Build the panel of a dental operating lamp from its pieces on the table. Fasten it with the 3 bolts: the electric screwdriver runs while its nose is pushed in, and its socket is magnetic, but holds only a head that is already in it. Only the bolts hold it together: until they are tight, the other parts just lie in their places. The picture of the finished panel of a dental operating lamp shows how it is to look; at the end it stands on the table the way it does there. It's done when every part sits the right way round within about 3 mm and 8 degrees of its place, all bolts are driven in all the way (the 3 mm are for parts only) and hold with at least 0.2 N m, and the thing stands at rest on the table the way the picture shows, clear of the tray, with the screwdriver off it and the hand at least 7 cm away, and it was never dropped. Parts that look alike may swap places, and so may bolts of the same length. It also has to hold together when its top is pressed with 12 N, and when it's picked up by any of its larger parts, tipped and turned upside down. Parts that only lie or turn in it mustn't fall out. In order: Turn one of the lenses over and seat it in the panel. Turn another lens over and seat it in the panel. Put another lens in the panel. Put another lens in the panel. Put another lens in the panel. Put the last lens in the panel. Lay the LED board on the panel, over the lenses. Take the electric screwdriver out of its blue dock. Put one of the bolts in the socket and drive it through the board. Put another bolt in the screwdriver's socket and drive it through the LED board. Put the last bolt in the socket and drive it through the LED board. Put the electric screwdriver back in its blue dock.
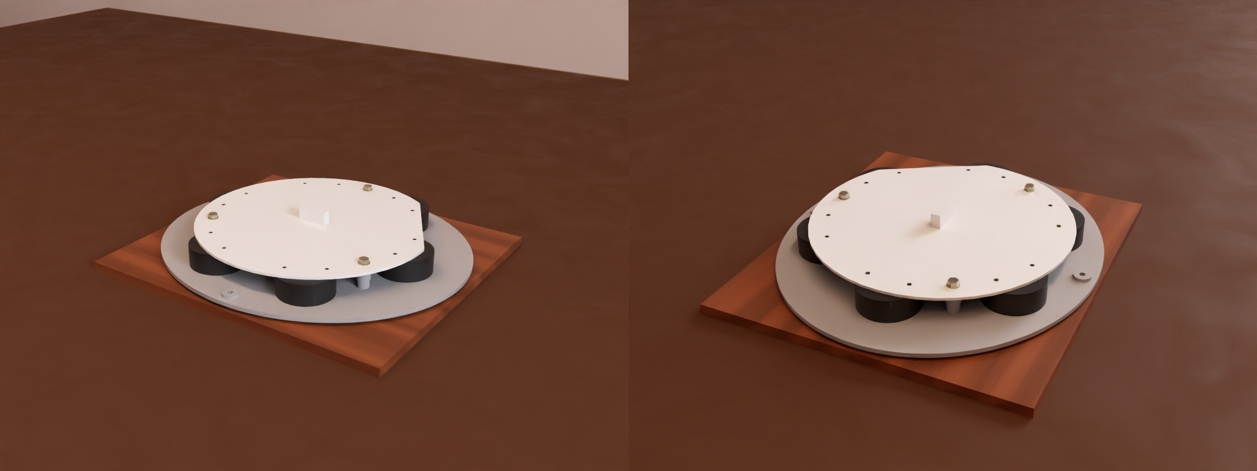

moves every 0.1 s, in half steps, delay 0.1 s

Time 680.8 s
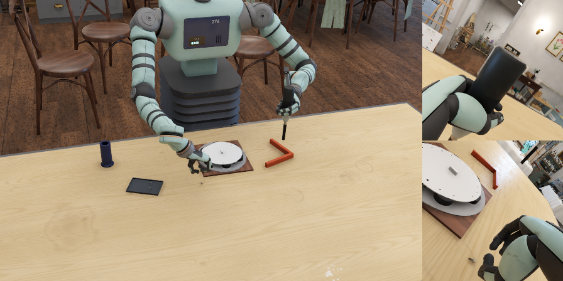C532 R496753596500600501598500517002t515529590i516551592m505537562e442703655 L563702622421519442440494580000t512464603i519451603m505458603e606710735

R499506503498492501500
R499500503 Lt500490496
hold
hold
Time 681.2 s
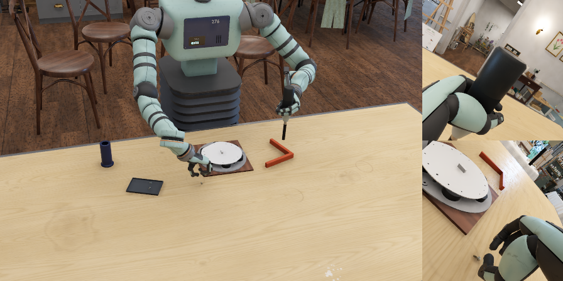C532 R496755595500600501598500521002t515529590i516551592m505537562e444702654 L563702622421519442440494580000t512463602i519451603m505458603e606710735

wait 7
Lt499491497
hold
hold
Lt500490496
hold
hold
hold
Lt500491497
hold
hold
hold
Lt500490496
hold
hold
hold
Lt500491497
hold
hold
hold
Lt500490496
hold
hold
hold
Lt500491497
hold
hold
hold
Lt500490496
hold
hold
hold
Lt500491497
hold
hold
hold
Lt500490496
hold
hold
hold
Lt500491497
hold
hold
hold
hold
hold
hold
R498500504500498500500
R499510506500494500500
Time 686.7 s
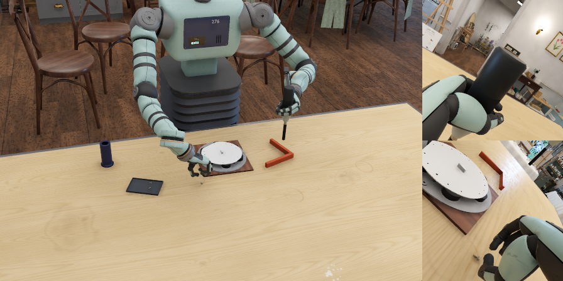C532 R496755595500600501598500521002t515529590i516551592m505537562e444702654 L563702622421519442440494580000t512464603i519451603m505458603e606710735

R501518506500490500500
R501526509500488500500
R501526509500490500500
R499518506500494500500
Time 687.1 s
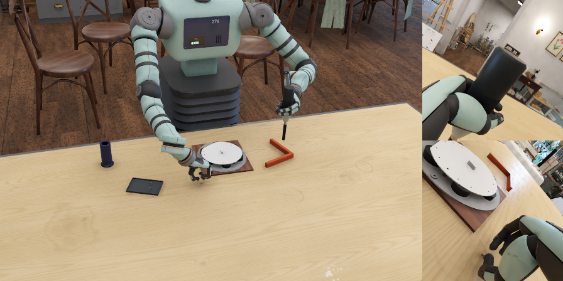C532 R496760597500600501596500528002t515529590i516551592m505537562e447701653 L563702622421519442440494580000t512464603i519451603m505458603e606710735

R498510504
R498506504
R498502504
hold
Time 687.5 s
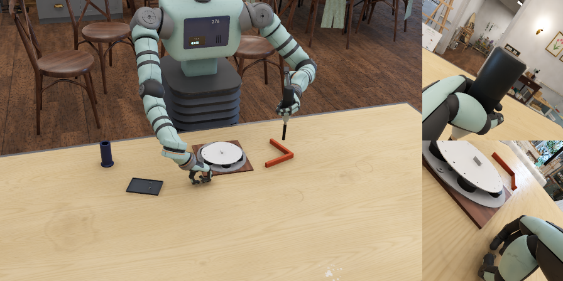C532 R497763597500600501595500530002t515529590i516551591m505537562e449699652 L563702622421519442440494580000t512464603i519451603m505458603e606710735

Ri499500500
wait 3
Ri500500501 Lt501490496
hold
hold
Ri499500501
Lt500491497
hold
hold
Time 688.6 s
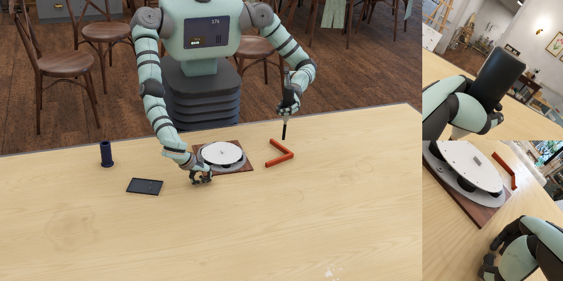C532 R497763597500600501595500530002t515529590i515550592m505537562e450699652 L563702622421519442440494580000t513463602i519451603m505458603e606710735

hold
Lt500490496
hold
Ri499501501
hold
Ri500500501 Lt500491497
Rt500505500i501495500
hold
Ri501495500
Rt499503500i500495500 Lt500490496
R498498504t500503500
